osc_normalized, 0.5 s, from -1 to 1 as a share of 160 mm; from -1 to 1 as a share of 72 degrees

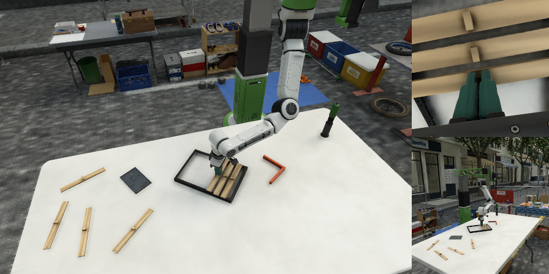R 613 -429 47, 0 -1 -100, 77 -63 0, 7. Base. Camera 1386 -648 1032, -72 15 -68, 23 97 -3

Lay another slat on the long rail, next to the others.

[-0.003, -0.004, -0.025, 0.000, 0.000, 0.000, 1.00, 0.000, 0.000, 0.000]
